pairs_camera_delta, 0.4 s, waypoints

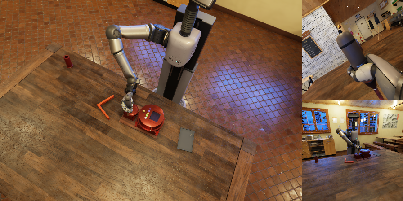R -112 56 1084, 47 83 -29, -87 37 -34, 0, tips 13 40 101, 17 45 104, 3 42 102, -10 39 99. Base. Camera 1168, 10 -51 -85

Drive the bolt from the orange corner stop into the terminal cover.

position x=-1 y=+3 z=+3 rotation rx=-0.5 ry=+1.8 rz=+1.9 grip=+1 thumb thumb_x=+3 thumb_y=+16 thumb_z=-8 index index_x=-1 index_y=-19 index_z=-10 middle middle_x=+0 middle_y=-1 middle_z=-1 ring ring_x=+0 ring_y=-1 ring_z=+0 | base forward=+0 left=+0 turn_left=+0.0
